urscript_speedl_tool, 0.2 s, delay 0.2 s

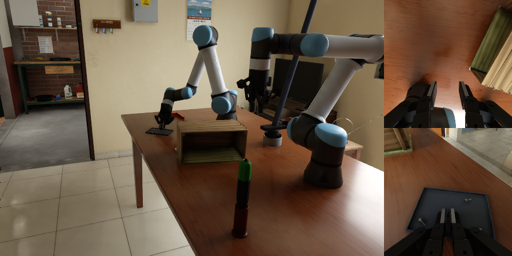R -173 530 1634, -12 60 -79, -99 0 15, 6. L 259 260 1066, 1 100 0, -49 0 87, 39. Camera 561, 1 31 95, 100 -2 0

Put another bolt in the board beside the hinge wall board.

speedl(in_tool([0.098, 0.022, 0.006, 0.14, -0.14, -0.89]), a=5) # right
rq_move(234) # right
speedl(in_tool([0.000, 0.000, 0.000, 0.00, 0.00, 0.00]), a=5) # left
rq_move(140) # left
